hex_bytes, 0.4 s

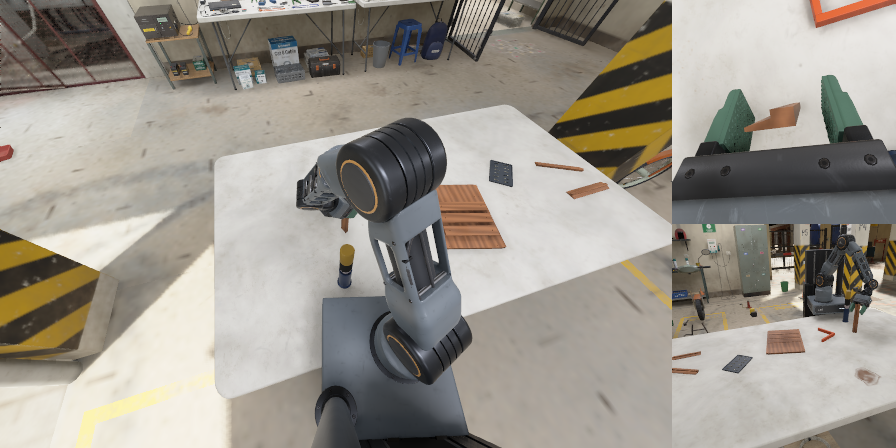R 36 579 455, 55 73 40, 59 0 -81, 64. Base. Camera 733, 0 83 55, 100 0 0

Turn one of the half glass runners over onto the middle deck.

7257F487D805BA07EE523800800800
